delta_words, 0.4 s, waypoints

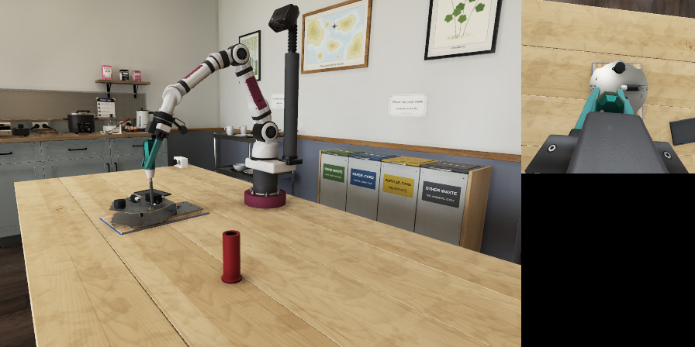R -371 178 1069, -32 91 -25, -61 0 79, 31. Camera 377, 0 19 98, 100 -1 0

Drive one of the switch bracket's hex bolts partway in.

R left 6 up 16 near 8 tipaway 1 tipright 1 close 31
